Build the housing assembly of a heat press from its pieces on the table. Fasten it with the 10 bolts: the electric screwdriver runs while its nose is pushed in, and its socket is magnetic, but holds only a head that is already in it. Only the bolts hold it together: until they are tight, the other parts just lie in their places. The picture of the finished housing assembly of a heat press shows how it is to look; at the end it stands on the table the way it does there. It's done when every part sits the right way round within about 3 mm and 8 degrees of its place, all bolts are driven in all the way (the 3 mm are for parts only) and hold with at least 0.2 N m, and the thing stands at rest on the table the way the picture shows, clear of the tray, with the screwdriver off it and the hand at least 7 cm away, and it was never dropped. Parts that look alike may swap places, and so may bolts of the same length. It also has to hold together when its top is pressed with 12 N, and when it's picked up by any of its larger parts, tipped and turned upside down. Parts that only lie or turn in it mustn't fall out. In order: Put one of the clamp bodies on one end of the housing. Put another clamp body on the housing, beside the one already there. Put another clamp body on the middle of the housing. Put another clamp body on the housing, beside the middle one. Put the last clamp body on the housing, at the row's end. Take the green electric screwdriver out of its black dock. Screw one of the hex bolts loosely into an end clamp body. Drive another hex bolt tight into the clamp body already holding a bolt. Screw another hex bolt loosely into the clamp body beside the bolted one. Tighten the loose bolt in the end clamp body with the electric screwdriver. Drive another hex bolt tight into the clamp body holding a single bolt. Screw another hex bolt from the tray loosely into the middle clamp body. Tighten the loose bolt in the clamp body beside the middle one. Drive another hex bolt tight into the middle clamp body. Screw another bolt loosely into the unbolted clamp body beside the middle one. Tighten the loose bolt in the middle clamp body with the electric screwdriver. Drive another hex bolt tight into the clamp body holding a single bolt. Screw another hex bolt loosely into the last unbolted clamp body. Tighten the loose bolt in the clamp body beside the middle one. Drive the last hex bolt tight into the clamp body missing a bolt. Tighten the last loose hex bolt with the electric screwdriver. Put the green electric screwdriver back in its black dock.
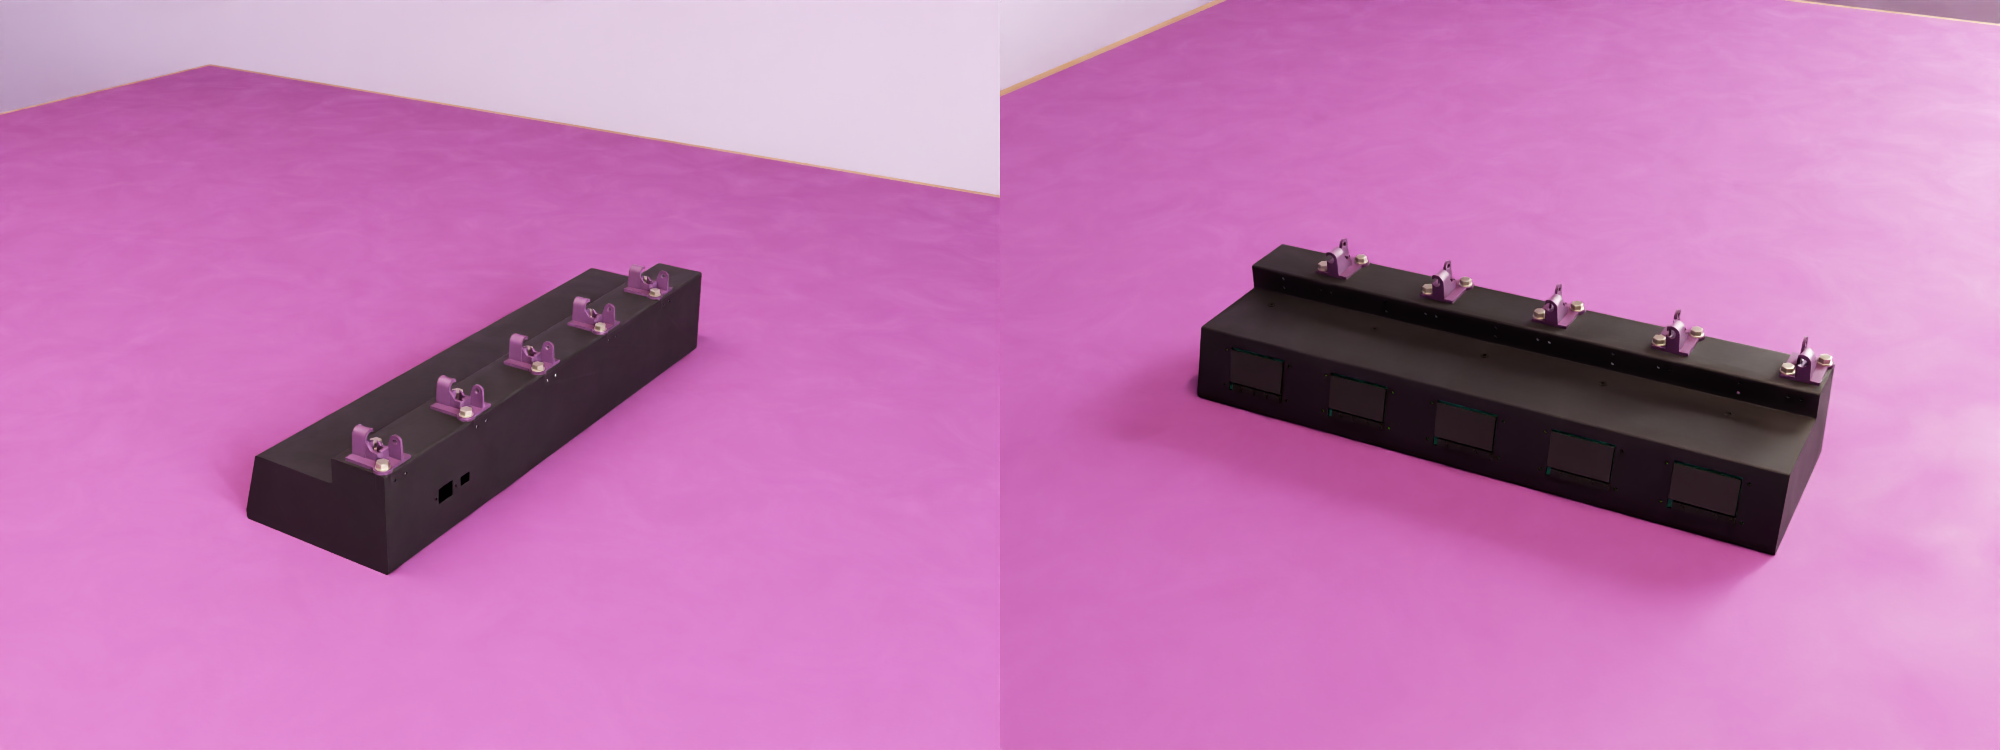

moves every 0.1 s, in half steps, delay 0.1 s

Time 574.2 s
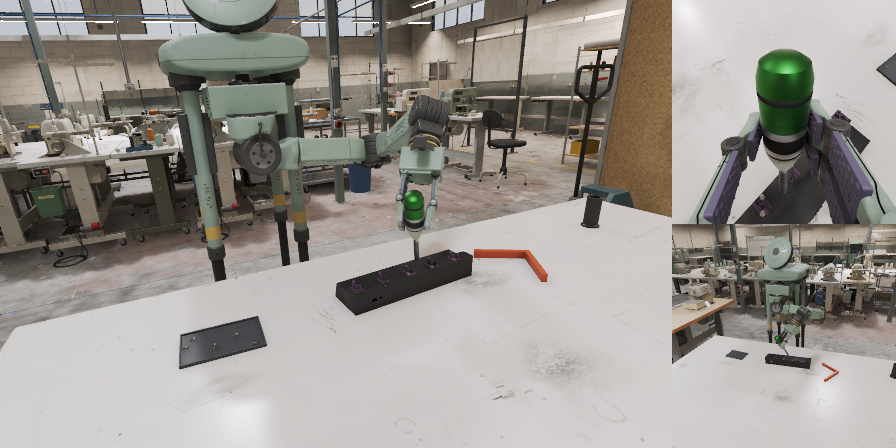C520 R534559416476574438404493529036e529543538

R461506465547460534500
R461508465546460532500
R461510465546460528500
R461512463548456526500
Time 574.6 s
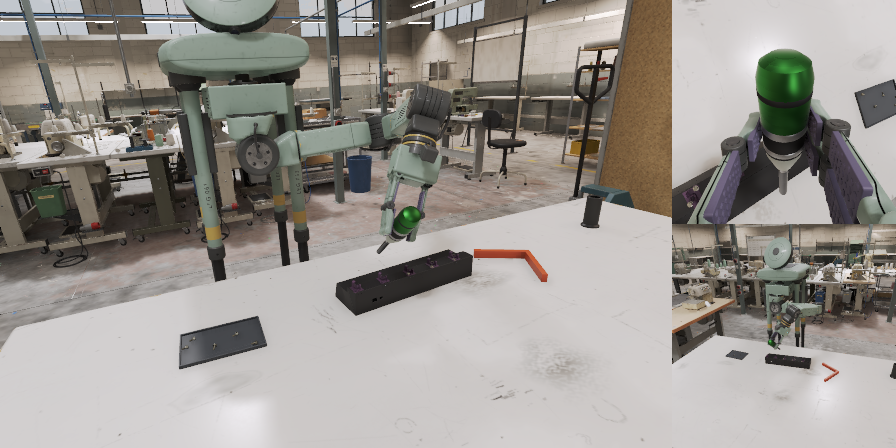C520 R525560409470585457407464493036e533527523

R461512463549456524500
R463512464549456520500
R465512466546458514500
R472510471535468510500
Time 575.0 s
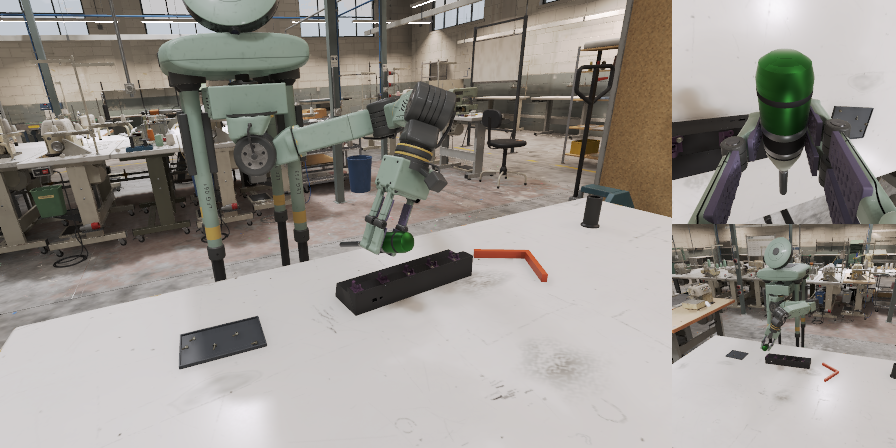C520 R516564400463591480425459449036e533517502

R479506480525478507500
R489502491513488504500
R496500499504496501500
hold
